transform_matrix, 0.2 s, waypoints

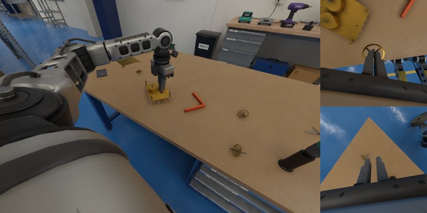R 507 -452 191, 0 0 -100, -89 45 0, 14. L 456 370 165, -1 -2 -100, -25 -97 2, 4. Base. Head 42 45. Camera 100 55 507, 52 48 -71, 68 -74 0
right matrix: -0.455 -0.891 0.000 0.507 -0.891 0.455 0.002 -0.452 -0.002 0.001 -1.000 0.191; gripper: 0.014
left matrix: 0.969 -0.248 -0.008 0.456 -0.248 -0.969 -0.016 0.370 -0.004 0.017 -1.000 0.165; gripper: 0.004
base: 0.000 0.000 0.000
head: 0.741 0.787

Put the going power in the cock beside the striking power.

right matrix: -0.455 -0.891 -0.001 0.507 -0.891 0.455 0.002 -0.452 -0.001 0.002 -1.000 0.191
left matrix: 0.987 -0.162 0.000 0.476 -0.162 -0.987 -0.010 0.412 0.002 0.009 -1.000 0.146; gripper: 0.000
head: 0.739 0.787
